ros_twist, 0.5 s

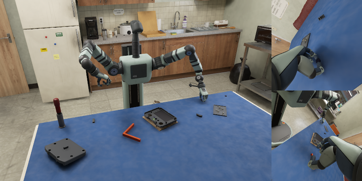R 413 -330 1037, 0 0 -100, 0 100 0, 18, tips 14 18 90, 14 60 92, 6 36 62, -8 34 55. L 386 489 757, 5 -1 -100, -100 0 -5, 5, tips 15 -27 90, 15 -51 91, 5 -37 55, -8 -36 48. Base. Camera 1677 -441 1615, -87 23 -44, 27 96 -3

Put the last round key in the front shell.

right_twist: {linear: {x: 0.001, y: 0.001, z: 0.000}, angular: {x: 0.00, y: 0.00, z: 0.00}}
right_gripper: {position: 0.018}
right_thumb: {thumb_x: 0.000, thumb_y: 0.000, thumb_z: 0.000}
right_index: {index_x: 0.000, index_y: 0.000, index_z: 0.000}
right_middle: {middle_x: 0.000, middle_y: 0.000, middle_z: 0.000}
right_ring: {ring_x: 0.000, ring_y: 0.000, ring_z: 0.000}
left_twist: {linear: {x: 0.000, y: -0.001, z: 0.069}, angular: {x: 0.00, y: 0.00, z: 0.00}}
left_gripper: {position: 0.000}
left_thumb: {thumb_x: 0.000, thumb_y: -0.003, thumb_z: -0.001}
left_index: {index_x: 0.000, index_y: 0.000, index_z: 0.000}
left_middle: {middle_x: 0.000, middle_y: 0.000, middle_z: 0.000}
left_ring: {ring_x: 0.000, ring_y: 0.000, ring_z: 0.000}
cmd_vel: {linear: {x: 0.000, y: 0.000}, angular: {z: 0.000}}
